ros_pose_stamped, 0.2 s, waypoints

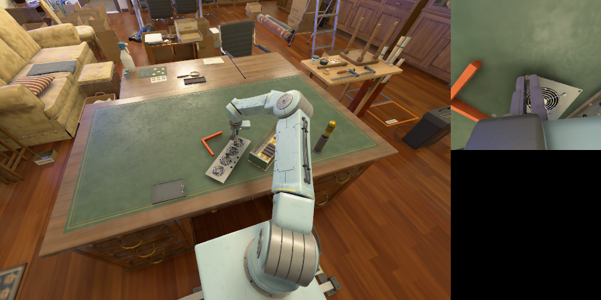R 701 -113 803, 15 -5 -99, -29 -96 1, 6. Base. Camera 14 161 1526, 62 -20 -76, -30 -95 0
pose: {position: {x: 0.7015, y: -0.1131, z: 0.8029}, orientation: {x: 0.986, y: -0.148, z: 0.081, w: 0.015}}
gripper: {position: 0.0058}
base: {forward: 0.0000, left: 0.0000, turn_left: 0.000}

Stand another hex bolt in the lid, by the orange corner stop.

pose: {position: {x: 0.7018, y: -0.1133, z: 0.7988}, orientation: {x: 0.986, y: -0.148, z: 0.081, w: 0.015}}
gripper: {position: 0.0003}
base: {forward: 0.0000, left: -0.0001, turn_left: 0.000}
